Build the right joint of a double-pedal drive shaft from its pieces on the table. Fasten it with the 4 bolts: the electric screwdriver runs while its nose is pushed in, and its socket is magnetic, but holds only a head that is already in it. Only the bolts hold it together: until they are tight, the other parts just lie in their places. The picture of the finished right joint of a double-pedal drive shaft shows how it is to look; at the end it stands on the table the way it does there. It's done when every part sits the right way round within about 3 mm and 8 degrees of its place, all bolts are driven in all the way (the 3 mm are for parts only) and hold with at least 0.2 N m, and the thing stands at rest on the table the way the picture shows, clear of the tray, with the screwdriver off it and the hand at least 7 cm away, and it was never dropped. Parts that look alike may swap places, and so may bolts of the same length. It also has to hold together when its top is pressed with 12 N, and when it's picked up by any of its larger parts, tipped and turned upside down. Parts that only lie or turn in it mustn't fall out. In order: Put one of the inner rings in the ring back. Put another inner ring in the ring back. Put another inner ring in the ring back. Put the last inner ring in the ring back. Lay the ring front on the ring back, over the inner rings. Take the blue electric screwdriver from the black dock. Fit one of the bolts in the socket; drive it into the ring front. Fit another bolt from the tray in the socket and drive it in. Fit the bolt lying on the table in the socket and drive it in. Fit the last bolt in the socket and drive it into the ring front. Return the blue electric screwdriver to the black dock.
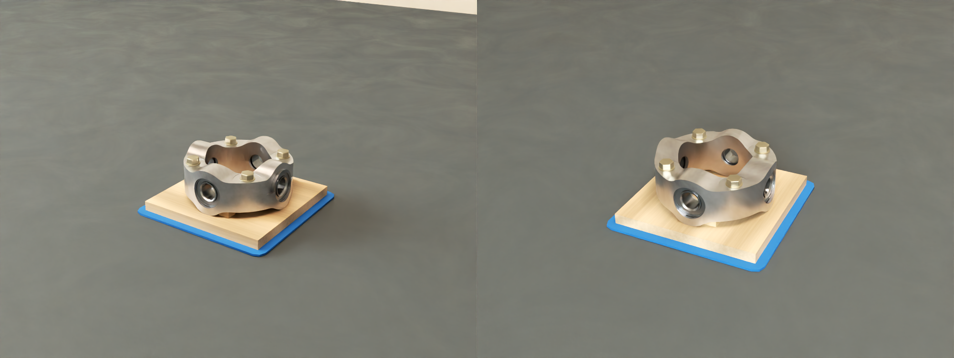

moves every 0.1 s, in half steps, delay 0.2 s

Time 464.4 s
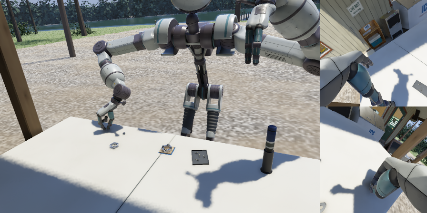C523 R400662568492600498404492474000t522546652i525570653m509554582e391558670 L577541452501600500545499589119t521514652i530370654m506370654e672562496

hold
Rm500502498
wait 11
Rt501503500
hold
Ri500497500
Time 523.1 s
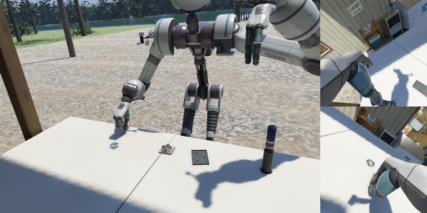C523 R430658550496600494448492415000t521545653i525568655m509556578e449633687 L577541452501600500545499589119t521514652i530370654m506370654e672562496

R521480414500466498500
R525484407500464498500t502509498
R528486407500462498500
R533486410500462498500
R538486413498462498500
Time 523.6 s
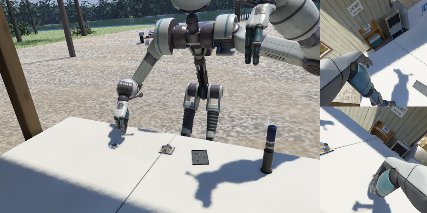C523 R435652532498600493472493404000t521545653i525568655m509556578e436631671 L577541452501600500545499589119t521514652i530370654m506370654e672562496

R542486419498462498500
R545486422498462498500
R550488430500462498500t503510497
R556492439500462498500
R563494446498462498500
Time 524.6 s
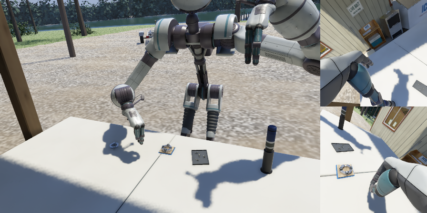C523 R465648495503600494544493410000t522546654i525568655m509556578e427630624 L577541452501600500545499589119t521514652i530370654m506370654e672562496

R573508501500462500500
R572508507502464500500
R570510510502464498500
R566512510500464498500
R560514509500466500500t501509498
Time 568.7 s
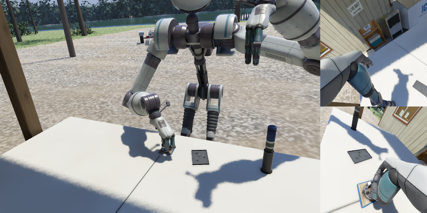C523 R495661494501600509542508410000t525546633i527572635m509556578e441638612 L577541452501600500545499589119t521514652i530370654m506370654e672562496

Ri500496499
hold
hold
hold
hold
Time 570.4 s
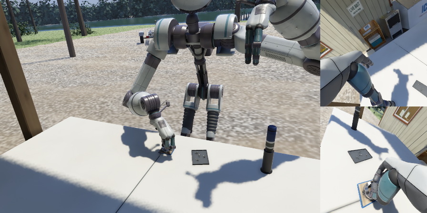C523 R495661494501600509542507410000t526546633i527572635m509556578e441638612 L577541452501600500545499589119t521514652i530370654m506370654e672562496

Rt500505498
hold
hold
hold
hold
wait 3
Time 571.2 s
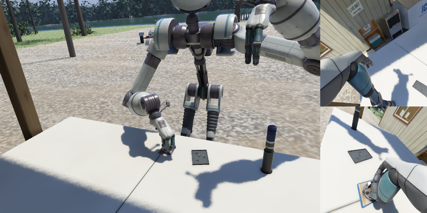C523 R495661494501600509542507410000t525546633i527572635m509556578e441638612 L577541452501600500545499589119t521514652i530370654m506370654e672562496

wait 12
R500500500499498496500
R500502500499494492500
R498504500
R498504500497498496500
R500504502
R500504502500500500500
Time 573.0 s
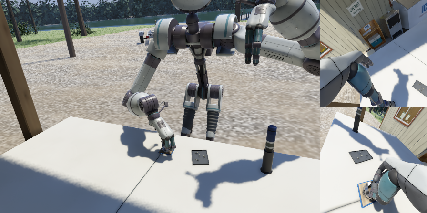C523 R495661494505600508545505411000t525546633i527572635m509556578e440638614 L577541452501600500545499589119t521514652i530370654m506370654e672562496

hold
R498502498
R500500498
R502502498
hold
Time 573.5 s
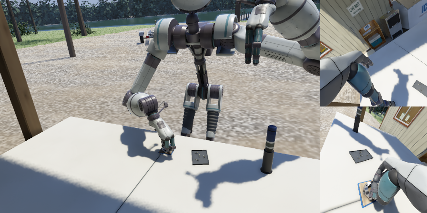C523 R495662494505600508545505411000t526547633i527572635m509556578e440638614 L577541452501600500545499589119t521514652i530370654m506370654e672562496

R502504502
R500504502
R498504500
hold
R498502498
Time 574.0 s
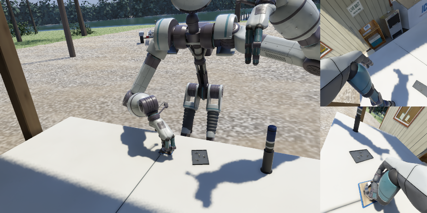C523 R496663494505600508545505411000t525547633i527572635m509556578e440639614 L577541452501600500545499589119t521514652i530370654m506370654e672562496

R500502498
R502504500
hold
R500504500
hold
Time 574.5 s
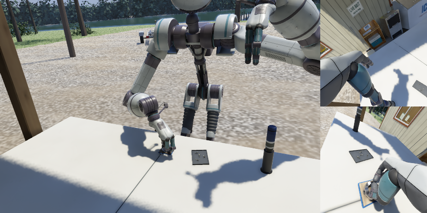C523 R496663494505600508545505411000t525546633i527572635m509556578e440639614 L577541452501600500545499589119t521514652i530370654m506370654e672562496

hold
hold
hold
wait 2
Re488492498
hold
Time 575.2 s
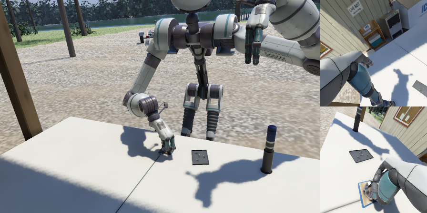C523 R496663494505600508545505411000t525546633i527572635m509556578e440639614 L577541452501600500545499589119t521514652i530370654m506370654e672562496

hold
Rt499505497
hold
hold
R500502500
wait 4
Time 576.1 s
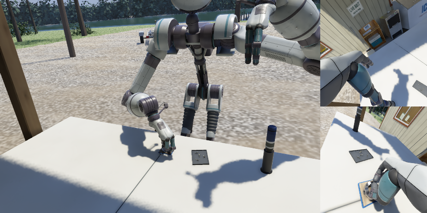C523 R496663494505600508545505411000t525546633i527572635m509556578e439637614 L577541452501600500545499589119t521514652i530370654m506370654e672562496

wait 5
Rt500502499i500498499
Rt501500500i500499500
Rt500499500i500501500
Rt500499500
Rt500498500i500502500
Rt500498500i500502500
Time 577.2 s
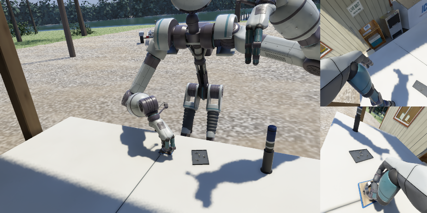C523 R496663494505600508545505411000t526546633i527573635m509556578e439638614 L577541452501600500545499589119t521514652i530370654m506370654e672562496

Rt500493500i500505500m500500501
Rt499490501i499506500m500499507
Rt499490501m500498509
Rt498492500m500498509
Rm500500507
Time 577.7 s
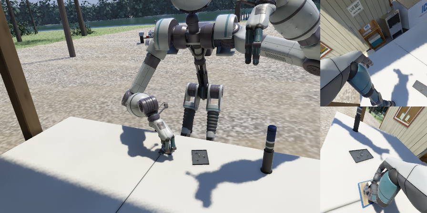C523 R496663494505600508545505411008t525538633i527578635m509555582e439638614 L577541452501600500545499589119t521514652i530370654m506370654e672562496

Rm500501505
Rt498498499
Rt498499499m500500502
R496492503t498500500
R492472503
R485462506t500502501
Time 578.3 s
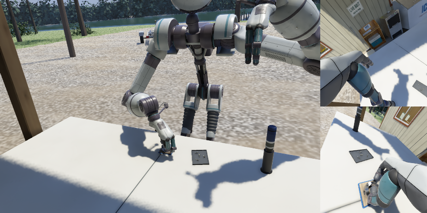C523 R496663494505600508545505411013t524534631i526580635m509554592e439638614 L577541452501600500545499589119t521514652i530370654m506370654e672562496

R474466514t501503501
R472480514
hold
R496498501
hold
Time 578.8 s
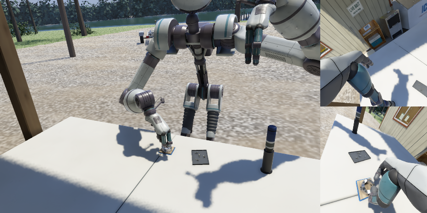C523 R491656497505600507545504411010t524536633i526580635m509554593e434635615 L577541452501600500545499589119t521514652i530370654m506370654e672562496

hold
hold
hold
hold
hold
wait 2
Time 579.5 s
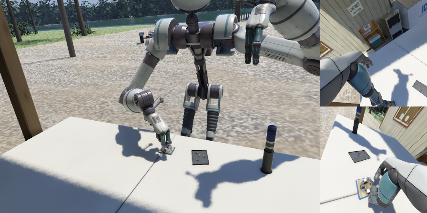C523 R490656497505600508545505411010t524537633i526580635m509554593e434635615 L577541452501600500545499589119t521514652i530370654m506370654e672562496

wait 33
R502500502t500498500i499502500
R511510506495506505500
R522524513487514510500i500502500
R520530515489512510500
R513526508495506505500
R504516501
R502508500
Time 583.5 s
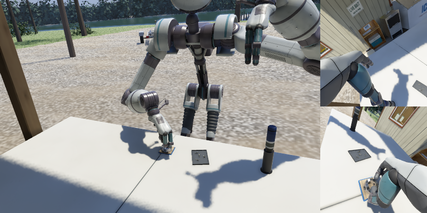C523 R494660499500600501538501408013t524535633i526582635m509554593e438638621 L577541452501600500545499589119t521514652i530370654m506370654e672562496

hold
hold
hold
Rt501500501
hold
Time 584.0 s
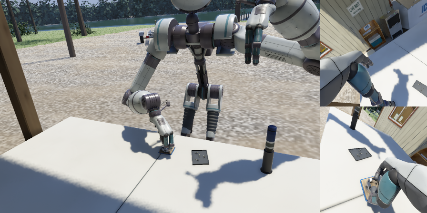C523 R494662499500600501538501407013t524535633i526582635m509554593e438639622 L577541452501600500545499589119t521514652i530370654m506370654e672562496

Ri500499501
hold
hold
hold
Ri500500499
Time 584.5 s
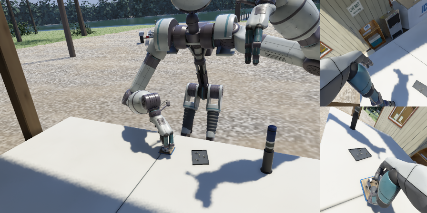C523 R494661499500600501538501408013t524535633i526582636m509554593e438639621 L577541452501600500545499589119t521514652i530370654m506370654e672562496

hold
hold
hold
hold
hold
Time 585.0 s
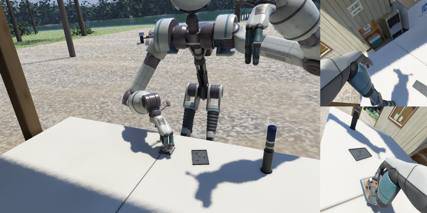C523 R494662499500600501538501407013t524535634i526582635m509554593e438639622 L577541452501600500545499589119t521514652i530370654m506370654e672562496

hold
hold
hold
R500502500
hold
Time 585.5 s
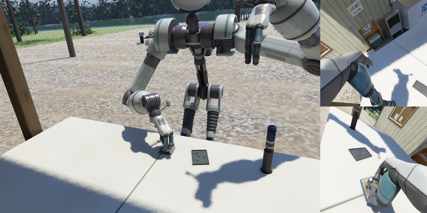C523 R494662499500600501538501407013t524535634i526581635m509554593e438639622 L577541452501600500545499589119t521514652i530370654m506370654e672562496

hold
R500504500
R502504502
hold
R503504504
R500504502
hold
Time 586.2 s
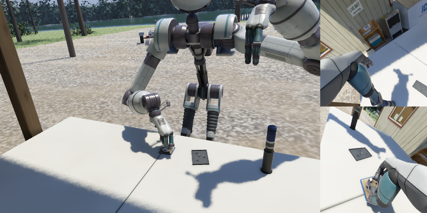C523 R494662499500600501538501407013t524534634i526582635m509554593e438639622 L577541452501600500545499589119t521514652i530370654m506370654e672562496

R498504498t500501500
hold
R499504496
R502504498
hold
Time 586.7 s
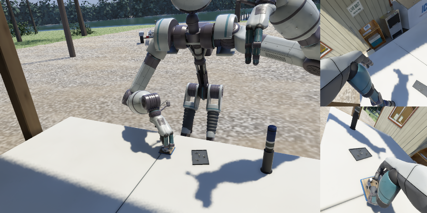C523 R494662499500600501538501408013t524534633i526582635m509554593e438639622 L577541452501600500545499589119t521514652i530370654m506370654e672562496

R504504501
R503502504i500500501
R501504504
R498504502
hold
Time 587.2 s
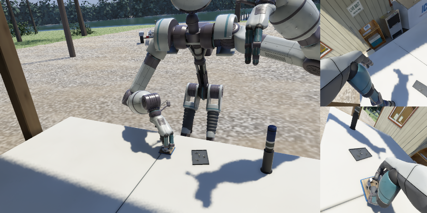C523 R494662499500600501538501407013t524535633i526582635m509554593e438639622 L577541452501600500545499589119t521514652i530370654m506370654e672562496

Ri500499500
R500502498
hold
hold
hold
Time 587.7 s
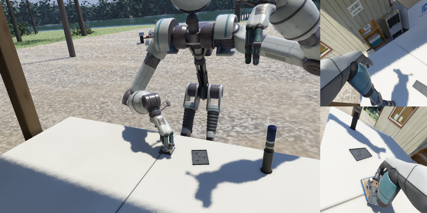C523 R494662499500600501538501408013t524535633i526582635m509554593e438639622 L577541452501600500545499589119t521514652i530370654m506370654e672562496

hold
hold
hold
hold
hold
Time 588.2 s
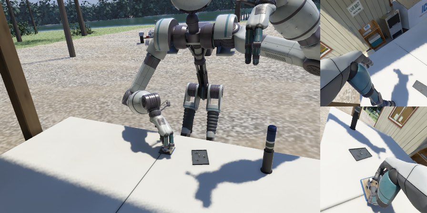C523 R494662499500600501538501407013t524535633i526582635m509554593e438639622 L577541452501600500545499589119t521514652i530370654m506370654e672562496

hold
hold
hold
hold
hold
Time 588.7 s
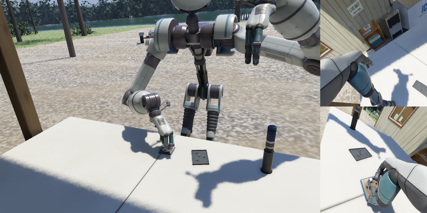C523 R494662499500600501538501407013t524535633i526582635m509554593e438639622 L577541452501600500545499589119t521514652i530370654m506370654e672562496

hold
hold
hold
hold
hold
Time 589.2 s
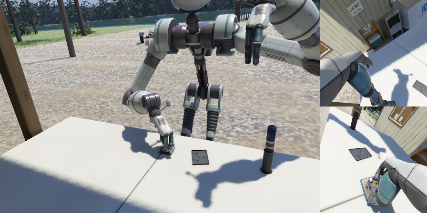C523 R494662499500600501538501407013t524535633i526582635m509554593e438639622 L577541452501600500545499589119t521514652i530370654m506370654e672562496

hold
R500500500
R496490499
R491476497
R485470494
R483474494
